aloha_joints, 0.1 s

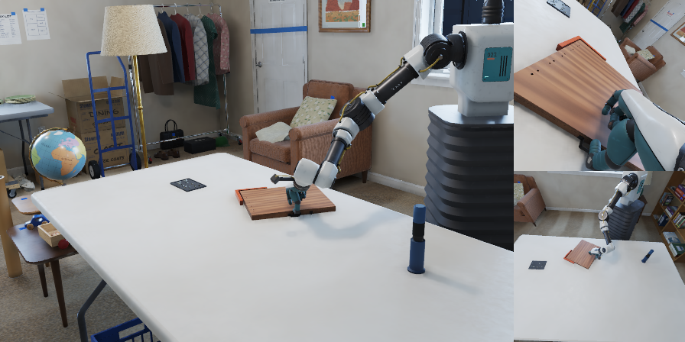R joints -14 51 62 34 -95 146, 76 -676 15, -12 -3 -99, -96 -26 13, 29, tips 16 17 107, 16 77 108, 6 44 68, -10 42 61, -21 40 55. Torso joints 420. Base. Camera 1805 -654 692, -95 -8 -29, -7 100 -4
[-0.245, 0.883, 1.077, 0.585, -1.662, 2.552, 0.30, 0.016, 0.017, 0.107, 0.016, 0.077, 0.108, 0.006, 0.044, 0.068, -0.010, 0.042, 0.061, -0.021, 0.040, 0.055, 0.420, 0.000, 0.000, 0.000]

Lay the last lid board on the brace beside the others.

[-0.245, 0.889, 1.096, 0.592, -1.679, 2.560, 0.30, 0.015, 0.017, 0.107, 0.016, 0.077, 0.108, 0.006, 0.044, 0.068, -0.011, 0.041, 0.060, -0.021, 0.040, 0.055, 0.420, 0.000, 0.000, 0.000]
